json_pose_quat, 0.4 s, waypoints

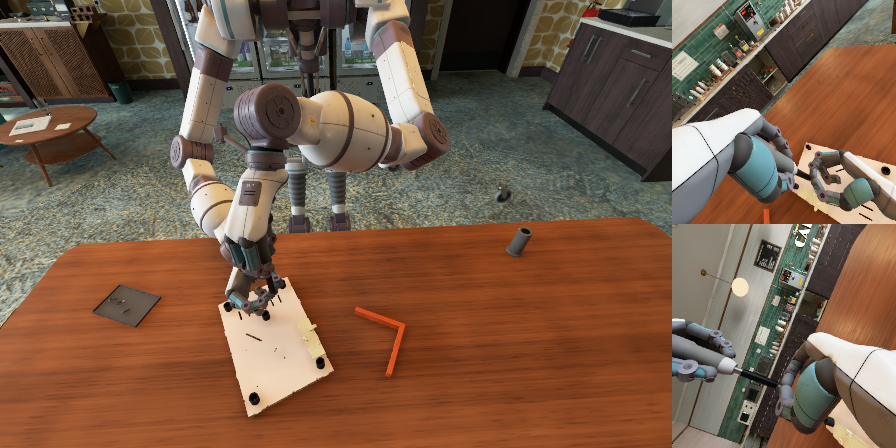R 737 -81 934, 50 84 21, 87 -49 -7, 0, tips 25 50 133, 28 66 135, 9 55 85. L 737 -81 1062, -5 9 -100, -96 27 7, 18, tips 22 -38 152, 34 -80 154, 8 -74 155. Base. Camera 1112 38 1487, -73 3 -68, 5 100 -2
{"right": {"position": [0.737, -0.081, 0.934], "rotation": [0.411, -0.557, -0.292, -0.660], "gripper": 0.000, "thumb": [0.025, 0.050, 0.133], "index": [0.028, 0.066, 0.135], "middle": [0.009, 0.055, 0.085]}, "left": {"position": [0.737, -0.081, 1.062], "rotation": [0.007, -0.601, 0.798, 0.049], "gripper": 0.018, "thumb": [0.022, -0.038, 0.152], "index": [0.034, -0.080, 0.154], "middle": [0.008, -0.074, 0.155]}, "base": [0.000, 0.000, 0.000]}

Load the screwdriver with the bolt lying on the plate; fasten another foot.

{"right": {"position": [0.737, -0.080, 0.935], "thumb": [0.026, 0.052, 0.132], "index": [0.029, 0.063, 0.132]}, "left": {"position": [0.737, -0.082, 1.060], "rotation": [0.008, -0.590, 0.806, 0.048], "gripper": 0.003, "thumb": [0.026, -0.069, 0.140], "index": [0.030, -0.057, 0.145], "middle": [0.008, -0.066, 0.151]}}
